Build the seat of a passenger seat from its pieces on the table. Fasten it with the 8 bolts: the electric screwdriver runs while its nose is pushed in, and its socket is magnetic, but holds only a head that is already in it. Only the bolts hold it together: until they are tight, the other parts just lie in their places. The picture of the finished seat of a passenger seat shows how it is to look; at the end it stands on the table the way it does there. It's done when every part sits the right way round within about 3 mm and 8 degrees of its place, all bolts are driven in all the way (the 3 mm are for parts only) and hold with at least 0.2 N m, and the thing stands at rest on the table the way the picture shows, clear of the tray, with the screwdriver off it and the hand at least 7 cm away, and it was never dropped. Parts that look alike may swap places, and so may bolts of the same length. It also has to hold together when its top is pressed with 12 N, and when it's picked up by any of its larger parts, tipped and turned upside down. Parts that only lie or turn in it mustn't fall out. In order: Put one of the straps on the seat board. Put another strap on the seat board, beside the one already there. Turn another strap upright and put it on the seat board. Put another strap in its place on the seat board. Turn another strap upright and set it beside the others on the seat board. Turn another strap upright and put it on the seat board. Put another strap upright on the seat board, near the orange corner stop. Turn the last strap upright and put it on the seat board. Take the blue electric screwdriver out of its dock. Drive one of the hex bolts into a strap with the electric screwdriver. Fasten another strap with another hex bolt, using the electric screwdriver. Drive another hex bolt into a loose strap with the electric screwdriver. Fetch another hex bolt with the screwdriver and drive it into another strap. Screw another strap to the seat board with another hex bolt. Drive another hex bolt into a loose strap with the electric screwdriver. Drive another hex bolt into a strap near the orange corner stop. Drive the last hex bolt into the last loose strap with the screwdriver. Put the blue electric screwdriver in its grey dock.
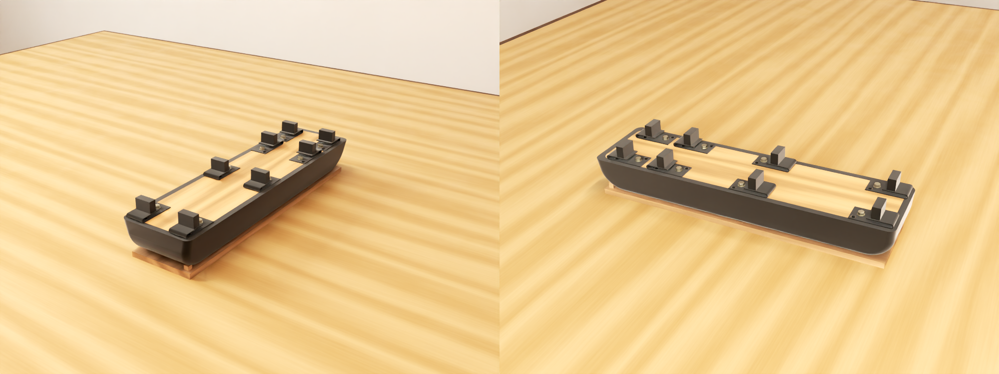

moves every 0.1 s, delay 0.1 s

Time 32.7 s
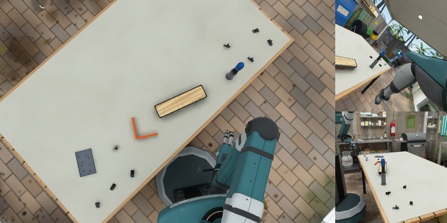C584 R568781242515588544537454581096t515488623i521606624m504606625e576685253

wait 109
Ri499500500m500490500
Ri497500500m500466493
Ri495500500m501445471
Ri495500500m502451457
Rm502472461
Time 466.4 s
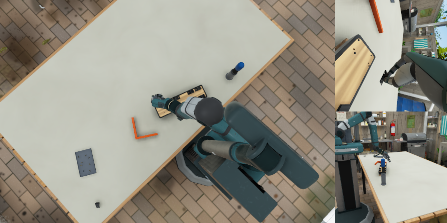C584 R491824310491577563401498489000t515537625i517555626m506544567e536695270

B555500500
B547500500
B537500500
B527500500
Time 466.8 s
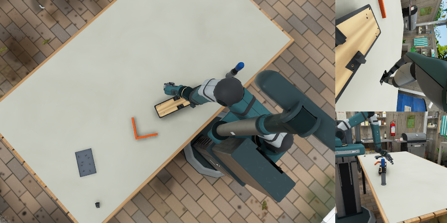C584 R507824325491577563401498489000t515537625i517555626m506544567e553695287

B516500500
B505500502
R497500496500499500500 B500500513
R490500488501497500500 B499500531
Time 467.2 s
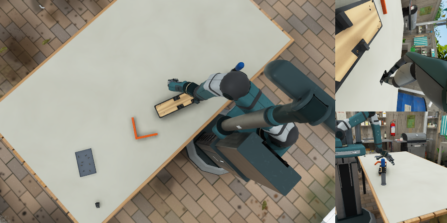C584 R510824329491577563401498489000t515537625i517555626m506544567e559695292

R484500480500494500500 B500500548
R483499476500494500500 B500500559
R486499476500494500500 B500500565
R491500482500496500500 B500500565
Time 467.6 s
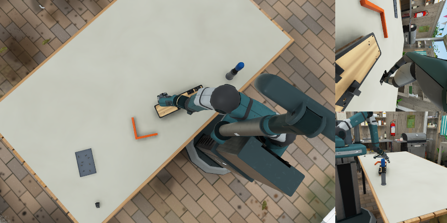C584 R493824304477577559406498467000t515537625i517555626m506544567e550695281

R496500492500498500500 B500500558
R501500503500501500500 B500500546
R505500514500503500500 B500500529
R509500524500505500500 B500500512
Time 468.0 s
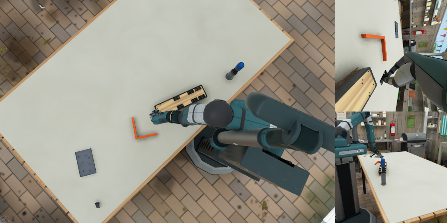C584 R484824283468577555413498451000t515537624i517555626m506544567e544695268

R511499529500507500500
R510499524500506501500
R506500515500504500500
R503500508
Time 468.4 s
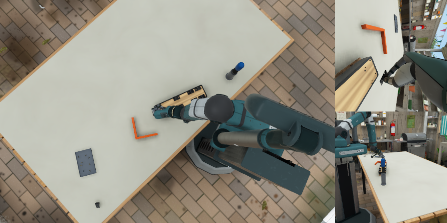C584 R487824292471577557410497457000t515537624i517555626m506544567e545695272

hold
R501500501
hold
hold
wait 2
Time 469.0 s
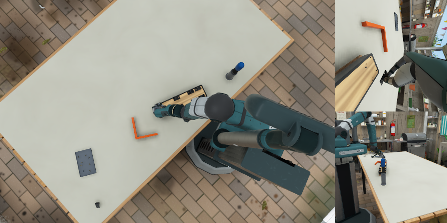C584 R488824293472577557409498458000t515537624i517555626m506544567e545695274

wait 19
R501501499499501501500
R502501498497502502500
R502502498497503502500
R502502498497502502500
R501501498497502502500
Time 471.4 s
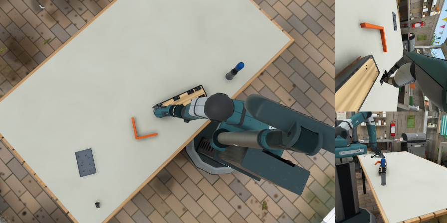C584 R488825293472579555408495461000t515537624i517555626m506544567e545696274

R501501499
R501500500499501501500
hold
hold
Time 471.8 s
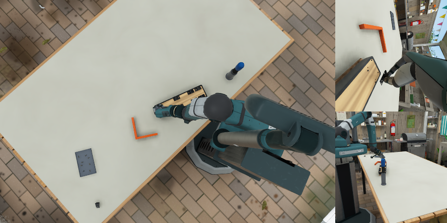C584 R489825292472580554407492463000t515537624i517555626m506544567e544696274

R500500500
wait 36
R500502499
R501504499
R501506499499501499500
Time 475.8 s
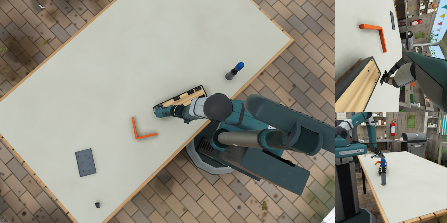C584 R489826292472580554407492463000t515537624i517555626m506544567e544697274

R500508500
R500508500
R500507499
R500505499
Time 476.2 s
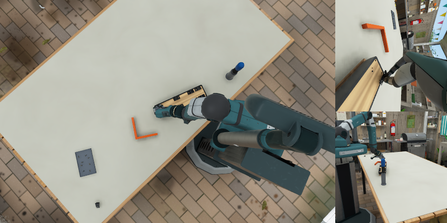C584 R489829292473580553407492464000t515537624i517555626m506544567e543699274

R501505500
R501504500
R500503500
hold
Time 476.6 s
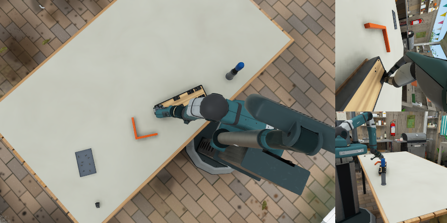C584 R489831292473580553407492464000t515537624i517555626m506544567e542701275

R500501500
Rt502506498
hold
hold
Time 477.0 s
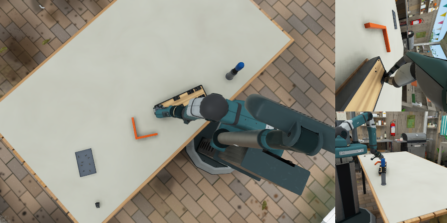C584 R489831292473580553407492464000t515537624i517555626m506544567e542701275

hold
hold
hold
hold
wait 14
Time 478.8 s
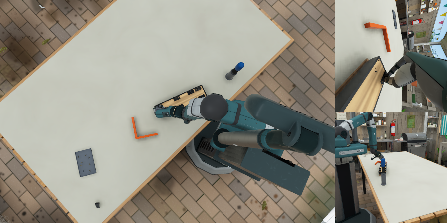C584 R489831292473580553407492464000t515537624i517555626m506544567e542701275

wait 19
Rt501504499i500496499
Rt500501500i500499500
R500500499t500498500i500502500
R500498499t500496500i500504500
R500497500t500499500i500500499
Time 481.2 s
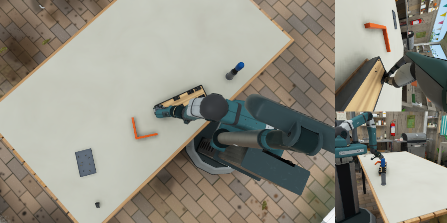C584 R489831292473580553407492464000t515536624i516556626m506544567e542701275

R500496500t501498500i500502500
R500494500t500495500i499507500m500500502
R500490500i499507500m500500505
R501488500t500496500i499506500m500500505
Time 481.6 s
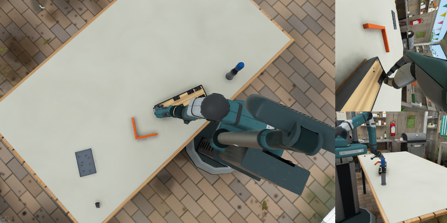C584 R489829292472580553407492464003t515533624i516559626m506544567e542700274

R501489500m500500505
R501493500m500500502
Rm500500502
hold
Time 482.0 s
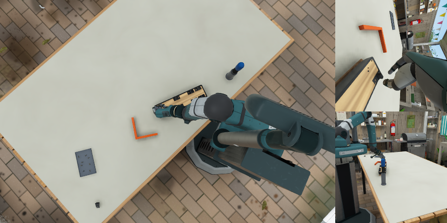C584 R489825292473580553407492464010t515529624i515565626m506544573e545696274

R500500500
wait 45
R500501499500500499500
R499503499500499497500
R499506499501498496500
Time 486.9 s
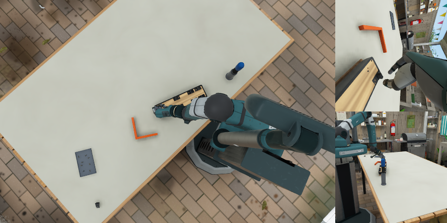C584 R489825292473581553407493464010t515529624i515565626m506544574e545696274

R500509499501498495500
R500510499501498496500
R500510499500499497500
R500507499
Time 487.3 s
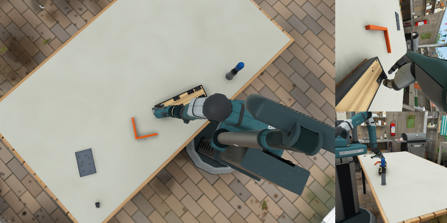C584 R489829292477581553408499461010t515529624i515565626m506544574e544697274

R500504499
R500502500
hold
R500500500
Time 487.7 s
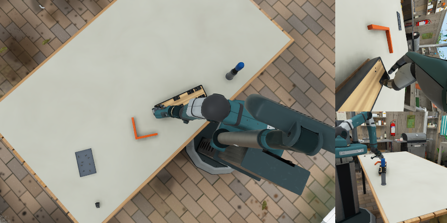C584 R489831292478582553408500461010t515529624i515565626m506544574e543699274

Rt500505500i500494500
hold
Rt500505500i500493500
Rt500504500i501493500
Rt500504500i501493500
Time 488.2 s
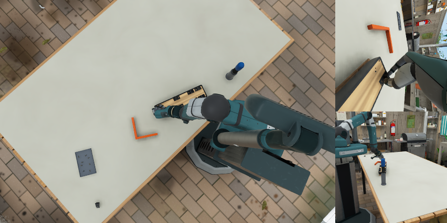C584 R489831292478582553408500461003t515533624i516560626m506544574e543699274

Rt500501500i501496499
Rt501504498i501494497m500500499
Rt501504498i501495497m500500497
Rt501506498i501494498
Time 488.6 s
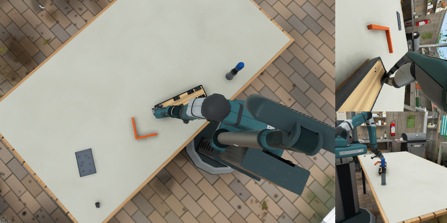C584 R489831292478582553408500461000t515535624i516555626m506544574e543699274

Rm500500497
Rm500500497
Rm500500497
Rm500500497
hold
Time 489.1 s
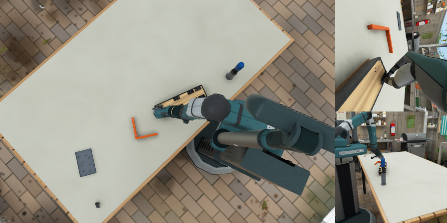C584 R489831292478582553408500461000t515536624i516555626m506544568e543699274

Rm500500498
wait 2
R500499500
R500497500500499499500
R499494500500499498500
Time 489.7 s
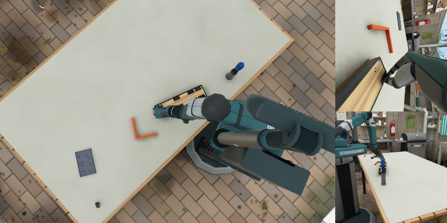C584 R489831292478582553408500461000t515536624i516555626m506544566e543699274

R498491501500499497500
R497490501500499496500
R497491501500499496500
R498493500500499496500
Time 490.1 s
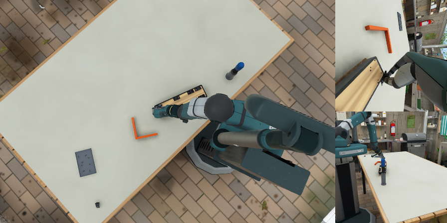C584 R488827292481583553409505460000t515536624i516555626m506544566e545695273

R498496500
R499498500
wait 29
Rt501506499
hold
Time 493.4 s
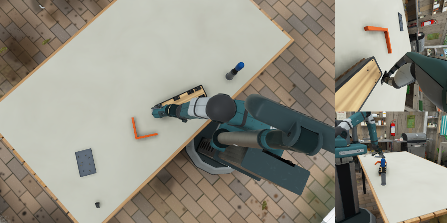C584 R488826292483583553409507459000t515536624i516555626m506544566e546693273

hold
hold
hold
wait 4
R500499500501500502500
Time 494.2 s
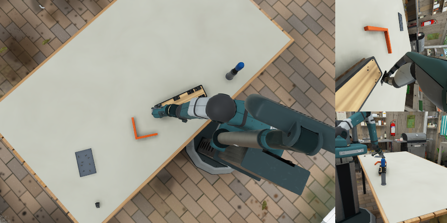C584 R488826292483583553409507459000t515536624i516555626m506544566e546693273

R500499499502499504500
R499498498503498507500
R498498497504498511500
R499498497505498513500
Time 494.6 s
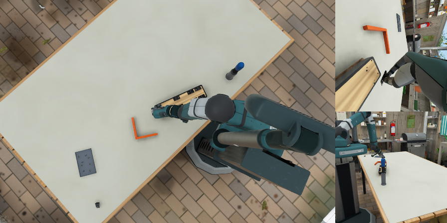C584 R487825291476580555409501458000t515536624i516555626m506544566e545694273

R499498497505497512500
R499499497504498509500
R499499498503499506500
hold
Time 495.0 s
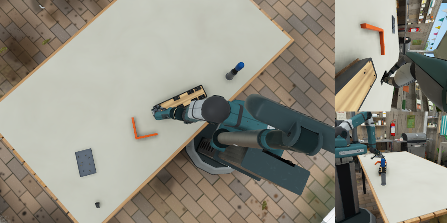C584 R486824290462572559411490455000t515536624i516555626m506544566e543699272

hold
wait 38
R501500499
R504502495500499500500
R508505489
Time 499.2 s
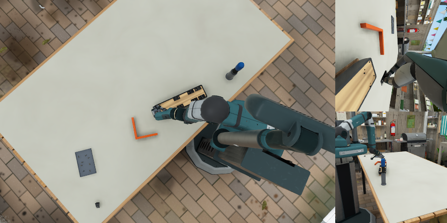C584 R486824290461571559412489454000t515536624i516555626m506544566e542699272

R513509483499498500500
R516512479498497500500
R513512482498498500500
R509512488
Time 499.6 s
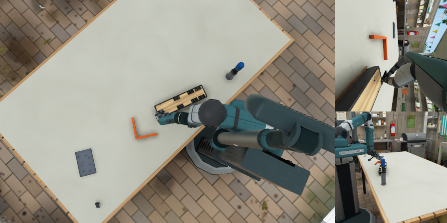C584 R491828283459572556413489451000t515536624i516555626m506544566e540702270

R505509494499499500500
R501506497
R500505499
R500505500
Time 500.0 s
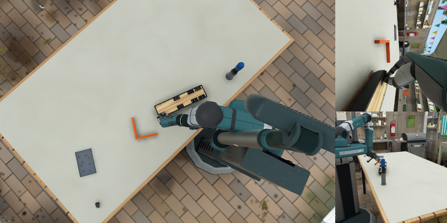C584 R493832280458572555414488451000t514536624i516555626m506544566e538706268

R500505500
hold
R500505501
hold
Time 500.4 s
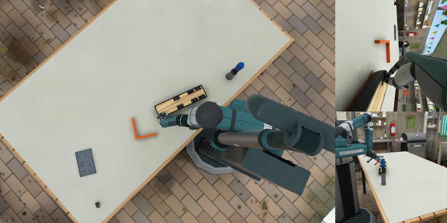C584 R493832280458572555414487451000t514536624i516555626m506544566e538706268

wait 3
Rt503506499
hold
hold
Rt503506498
